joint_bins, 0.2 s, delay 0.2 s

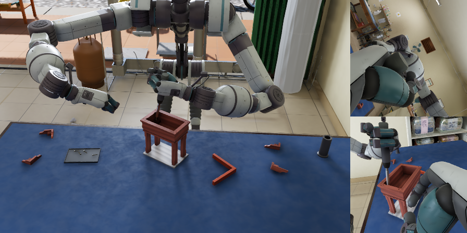R joints 110 62 -87 92 139 -78 -36, 628 -261 1012, -56 24 -79, 34 94 5, 3, tips 24 41 133, 27 75 135, 8 54 93. L joints 58 33 -42 117 133 -37 25, 519 -100 1128, -64 -72 26, -76 65 -6, 0, tips 48 -80 126, 30 -52 80, 8 -50 80. Torso joints 435. Base. Camera 1868 103 1803, -83 -6 -55, -7 100 0

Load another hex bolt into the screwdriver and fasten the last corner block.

128 128 128 128 128 128 128 5 128 128 128 128 128 128 128 128 128 128 128 128 128 128 128 128 0 128 128 128 128 128 128 128 128 129 128 128 128 128
